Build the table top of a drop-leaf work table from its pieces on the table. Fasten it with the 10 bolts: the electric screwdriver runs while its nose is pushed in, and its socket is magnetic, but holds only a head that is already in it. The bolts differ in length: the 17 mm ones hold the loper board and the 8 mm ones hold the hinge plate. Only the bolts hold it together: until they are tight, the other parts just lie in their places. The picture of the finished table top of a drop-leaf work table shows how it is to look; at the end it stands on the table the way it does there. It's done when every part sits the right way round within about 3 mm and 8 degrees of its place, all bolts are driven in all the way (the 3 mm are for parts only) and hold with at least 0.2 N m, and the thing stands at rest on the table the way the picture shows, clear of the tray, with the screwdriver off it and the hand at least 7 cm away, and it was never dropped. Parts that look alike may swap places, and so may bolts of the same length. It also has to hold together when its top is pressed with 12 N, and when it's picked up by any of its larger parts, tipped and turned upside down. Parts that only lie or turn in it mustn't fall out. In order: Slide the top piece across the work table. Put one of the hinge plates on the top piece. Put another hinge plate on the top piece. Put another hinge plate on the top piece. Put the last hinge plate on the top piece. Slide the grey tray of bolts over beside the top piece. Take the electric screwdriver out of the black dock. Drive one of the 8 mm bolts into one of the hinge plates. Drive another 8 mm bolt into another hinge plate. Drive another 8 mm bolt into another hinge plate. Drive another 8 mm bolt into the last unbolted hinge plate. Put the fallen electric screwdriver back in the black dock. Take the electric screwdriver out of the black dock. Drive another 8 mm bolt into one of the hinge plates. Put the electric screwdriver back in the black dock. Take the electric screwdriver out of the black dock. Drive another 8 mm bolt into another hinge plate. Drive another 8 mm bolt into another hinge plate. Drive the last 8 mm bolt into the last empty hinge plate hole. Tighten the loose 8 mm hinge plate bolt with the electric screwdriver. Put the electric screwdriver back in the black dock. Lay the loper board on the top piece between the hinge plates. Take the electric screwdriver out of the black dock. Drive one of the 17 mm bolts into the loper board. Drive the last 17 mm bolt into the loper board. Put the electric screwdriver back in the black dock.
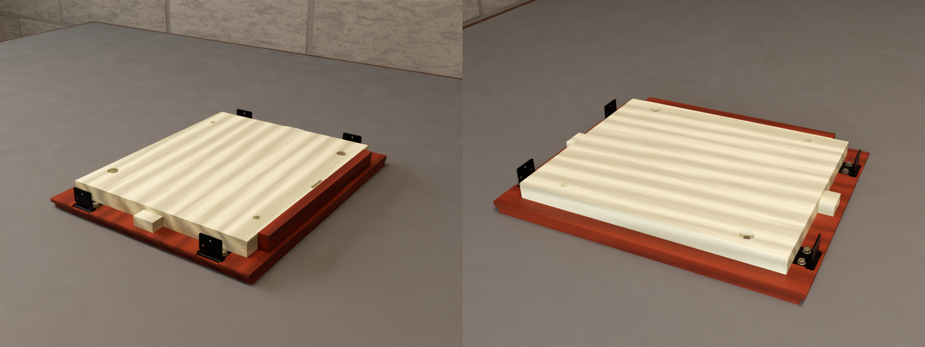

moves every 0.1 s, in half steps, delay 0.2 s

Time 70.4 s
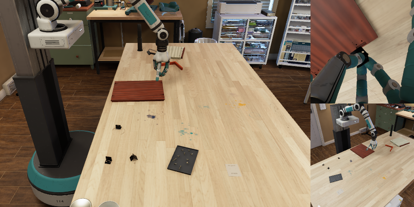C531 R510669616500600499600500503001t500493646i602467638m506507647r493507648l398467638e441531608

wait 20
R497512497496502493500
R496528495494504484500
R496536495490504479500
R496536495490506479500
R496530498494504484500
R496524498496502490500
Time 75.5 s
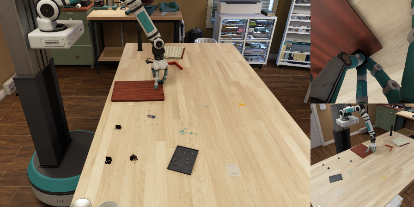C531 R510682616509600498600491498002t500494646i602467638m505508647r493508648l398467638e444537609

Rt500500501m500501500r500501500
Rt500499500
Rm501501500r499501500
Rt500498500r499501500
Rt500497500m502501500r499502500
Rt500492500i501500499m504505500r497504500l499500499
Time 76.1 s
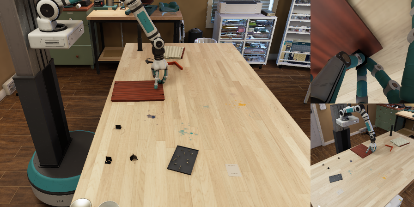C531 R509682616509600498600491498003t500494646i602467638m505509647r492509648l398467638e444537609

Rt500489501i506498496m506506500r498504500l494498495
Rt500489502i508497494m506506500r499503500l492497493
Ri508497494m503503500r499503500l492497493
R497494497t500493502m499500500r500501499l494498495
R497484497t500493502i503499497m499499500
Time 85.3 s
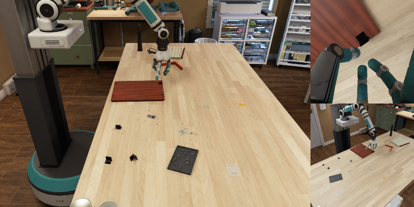C531 R511666613500600500600500501022t500481647i613464629m511515647r489515646l388463629e441529605

R455498412500536500500
R451498407500540500500
R450500406498540501500
R450498406498540501500
R448500407500540500500
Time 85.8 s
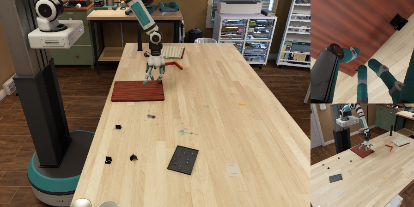C531 R499666591500600500595500468022t500481647i613464629m511515647r489515646l388463629e438523595

R448500407500540500500
R448500407498538501500
R450500409498538501500
R450500409500540500500
R450500409500540500500
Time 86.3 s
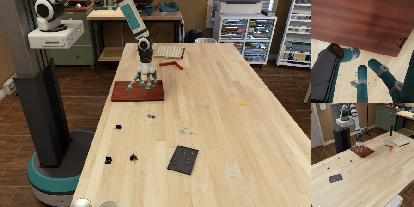C531 R486667565500600500577500436022t500481647i613464629m511515647r489515646l388463629e433518580

R451498407498540501500
R450500406498540501500
R450500406498538501500
R450500406498538501500
R450498406497540500500
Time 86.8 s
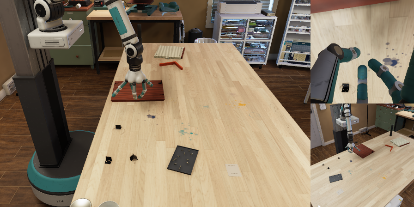C531 R472667540500600501547501412022t500481647i613464629m511515647r489515646l388463629e427517565

R450498406499540498500
R450500409500540500500
R450500409498538501500
R453498416498536501500
R460496426498532501500
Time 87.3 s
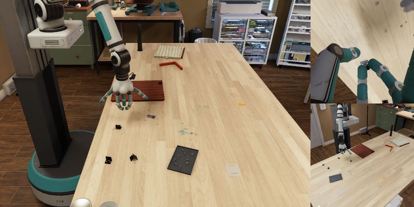C531 R459668514500600501511501401022t500481647i613464629m511515647r489515646l388463629e418518550

R468498443498526501500
R476500460499518498500
R486498478499510498500
hold
hold
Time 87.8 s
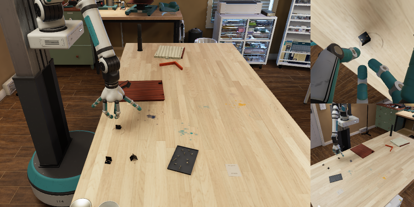C531 R451668498500600501487501401022t500481647i613464629m511515647r489515646l388463629e412521541

R498498501
hold
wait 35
R500500503
R503516503
R508534503
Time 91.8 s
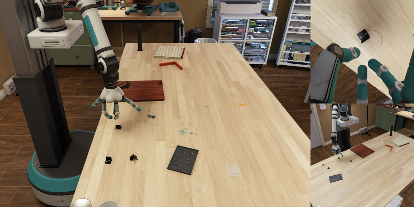C531 R450667497500600500486500401022t500481647i613464629m511515647r489515646l388463629e411521541

R514550504
R515554502
R510546502
R503532503
R500522503
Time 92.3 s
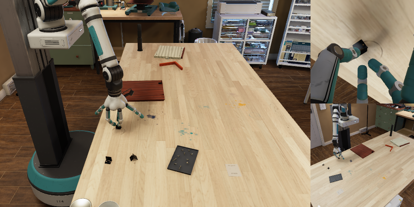C531 R453678497499600500486500401022t500481647i613464629m511515647r489515646l388463629e416530538

R497516503
R498508501
hold
hold
Rt500502500m499499500r500499500
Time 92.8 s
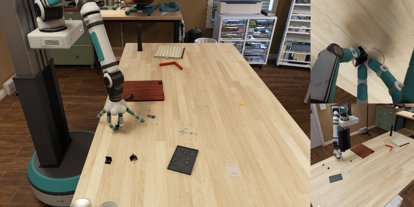C531 R454684498500600500486500401022t500481647i613464629m511515647r489515646l388463629e417535537

Rt500506500m497496500r502496500
hold
Rt500506500m497496500r503496500
Rt500506500m497495500r503496500
Rt500506500m497495500r503496500
Rt500506499m496495499r503496500
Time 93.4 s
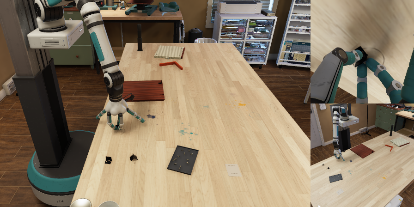C531 R454684498500600500486500401011t500488647i613464629m508511647r491511647l388463629e417535537

Rt500505500m495494502r504496500
Rt500501500r504495501
Rt500503498i499500501m497497496r503498498
Rt500504496i496501504m496496493r503497496l504501503
Rt500505497i494502505l506502505
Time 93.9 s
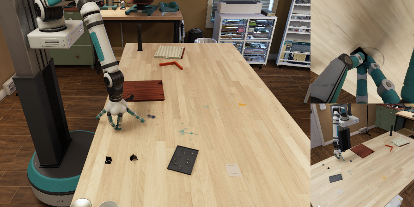C531 R454684498500600500486500401002t500493648i613464629m506507651r493508649l388463629e417535537

Rt500504498i494502505
Rl504501503
Ri495501504l504501503
Rl504501503
Ri496501503l503501503
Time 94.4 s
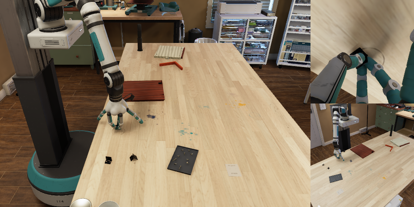C531 R454684498500600500486500401001t500494647i606466635m506507647r493508647l394465634e417535537

R498490501i499501501l503501502
R498476501
R498458501i499500500
R497444503i499500500
R497444503i499500500
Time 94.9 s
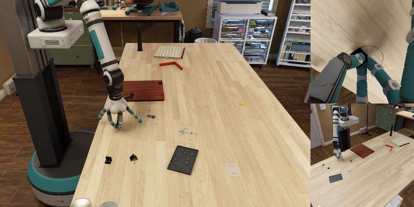C531 R454681498500600500486500401001t500494647i603467638m506507647r493508647l399467638e417533537

R498456501
R498474501
R498488501
hold
hold
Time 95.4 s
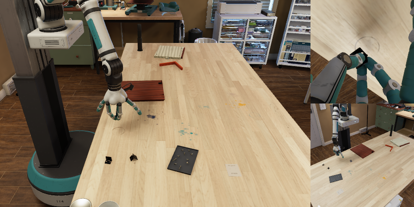C531 R454670498500600500486500401001t500494647i601467638m506507647r493508647l399467638e414524540

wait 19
Rt500503499m496496497
hold
B500497500
Rt500503498 B500489500
B500478500
B501467500
B501458501
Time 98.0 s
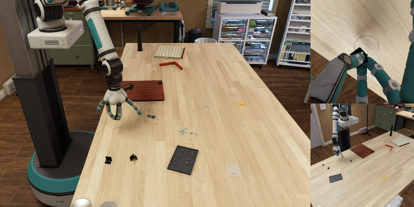C531 R454670496500600500486500401002t500494647i601467638m506507647r493508647l399467638e414524539

B501450501
B501444501
B502440500
B502438500
B501437501
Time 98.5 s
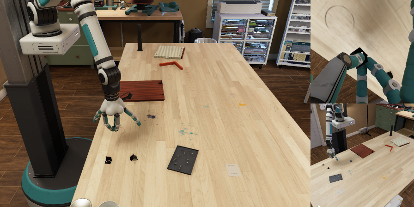C531 R454670472500600500486500401002t500494647i601467638m506507647r493508647l399467638e414524515

B501438501
B501442501
B501448500
B501455500
B501464500
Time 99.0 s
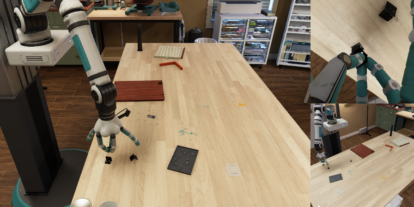C531 R454670439500600500486500401002t500494647i601467638m506507647r493508647l399467638e414524482

B501474501
B500484500
hold
hold
hold
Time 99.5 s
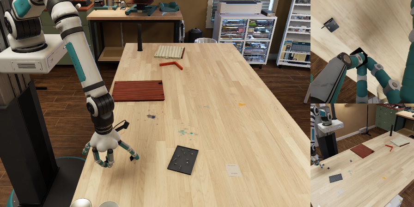C531 R454670421500600500487500401002t500494647i601467638m506507647r493508647l399467638e414524464

hold
hold
hold
hold
hold
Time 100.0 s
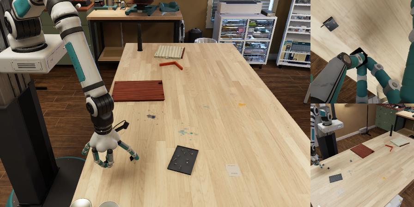C531 R454670421500600500486500401002t500494647i601467638m506507647r493508647l399467638e414524464

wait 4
R498498515500490500500
R496498538500474500500
R495496558500460500500
R491496572500450500500
R490496583500442500500
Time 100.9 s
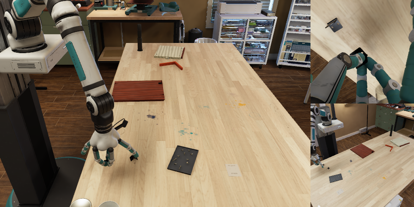C531 R454670425500600500496500400002t500494647i601467638m506507647r493508647l399467638e414523465

R491496590500436500500
R491496593502432499500
R489496594502430499500
R489496594500432500500
R488496596500432500500
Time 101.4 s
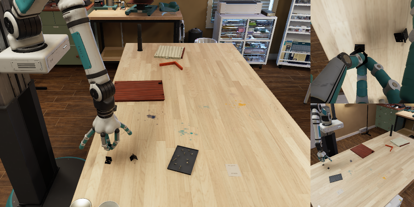C531 R452670447500600500550500413002t500494647i601467638m506507647r493508647l399467638e417515475

R488496596501432502500
R489496594501432502500
R491496596502432499500
R489498594502432499500
R487498594501432502500
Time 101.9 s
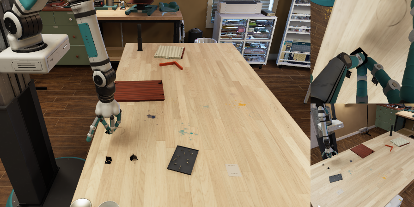C531 R449669473499600500592501461002t500494647i601467638m506507647r493508647l399467638e420510488

R488496593501432502500
R489494594502432499500
R489494594502432499500
R489496594502432499500
R491496593501432502500
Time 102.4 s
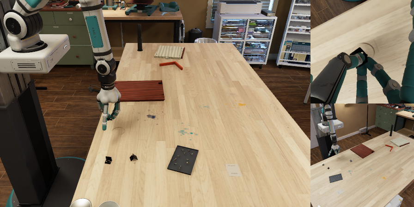C531 R446668499500600500597500525001t500494647i601467638m506507647r493508647l399467638e424507505

R489496594501432502500
R489496594502432499500
R489498594502432499500
R489498594501432502500
R488496593501432502500
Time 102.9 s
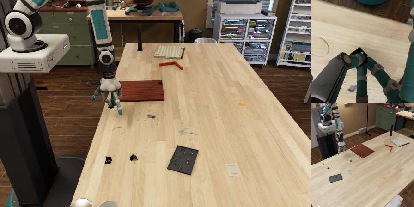C531 R444668525500600500561500579001t500494647i601467638m506507647r493508647l399467638e424505524

R488496593502432499500
R490496591502432499500
R490496591503432500500
R490496591501432502500
R492498592501432502500
